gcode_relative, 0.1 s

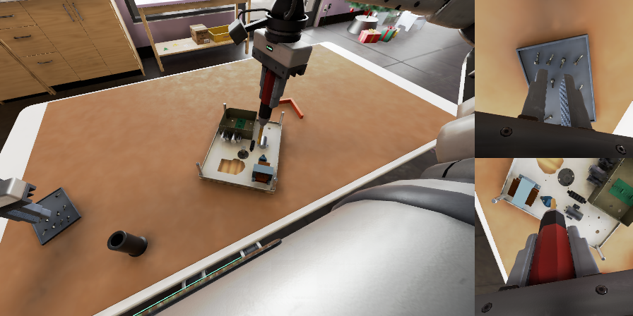R 386 -245 1018, -1 5 -100, 100 9 0, 31. L 435 374 823, -3 -3 -100, -1 100 -3, 16. Base. Head -25 54. Camera 106 -31 1250, 53 -25 -81, -42 -91 0

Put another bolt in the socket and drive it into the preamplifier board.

T1 G91 G1 X-0.3 Y-3.9 Z-12.3 A-0.5 B-0.4 C0.0 S0.3
T2 G91 G1 X1.1 Y2.1 Z-8.6 A0.0 B-0.4 C-0.9 S15.9
